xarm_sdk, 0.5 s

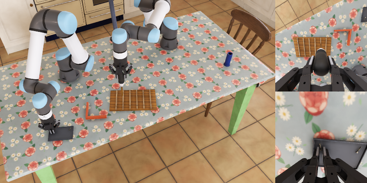R 514 -650 788, 0 -1 -100, 24 97 0, 8. L 517 -180 1053, 2 -4 -100, -40 -92 3, 36. Camera 1603 -565 2151, -62 28 -73, 42 91 -1
right.set_servo_cartesian([514.0, -649.9, 788.3, -179.7, 0.3, 166.2])
right.set_gripper_position(81)
left.set_servo_cartesian([517.3, -180.2, 1053.2, 178.5, -1.8, -23.4])
left.set_gripper_position(356)

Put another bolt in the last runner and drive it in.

right.set_servo_cartesian([514.0, -649.5, 787.6, -179.7, 0.3, 166.2])
right.set_gripper_position(91)
left.set_servo_cartesian([517.2, -180.4, 1054.2, 178.5, -1.8, -23.4])
left.set_gripper_position(269)
